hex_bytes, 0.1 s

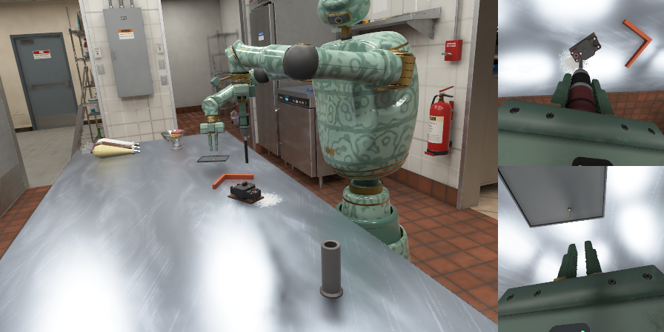R -203 408 1719, -2 96 -26, 100 1 -4, 14. L -34 201 1211, -2 100 0, -1 0 100, 34. Base. Camera 480, -2 28 96, 100 8 0

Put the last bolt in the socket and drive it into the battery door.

87B7D885882D8158DADEC800800800800800800C92800800800
